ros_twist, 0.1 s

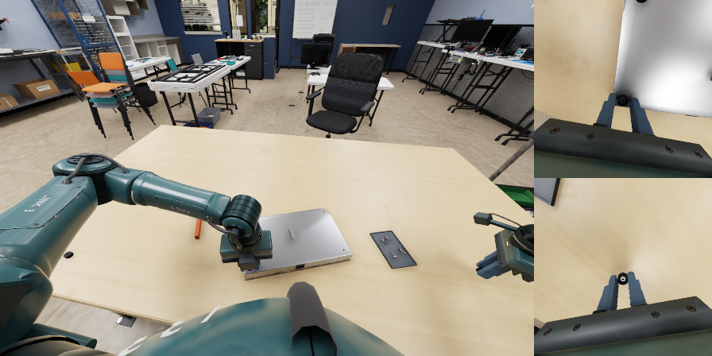R 408 -522 34, 0 1 -100, 87 -50 0, 18. L 304 94 53, 0 0 -100, 27 -96 0, 26. Base. Head 10 41. Camera 112 14 529, 74 13 -66, 17 -98 0

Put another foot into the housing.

right_twist: {linear: {x: 0.040, y: 0.149, z: 0.077}, angular: {x: 0.00, y: 0.00, z: 0.38}}
right_gripper: {position: 0.014}
left_twist: {linear: {x: 0.001, y: -0.005, z: 0.040}, angular: {x: 0.00, y: 0.00, z: 0.00}}
left_gripper: {position: 0.033}
cmd_vel: {linear: {x: 0.000, y: 0.000}, angular: {z: 0.00}}
head: {pan: 0.00, tilt: 0.00}
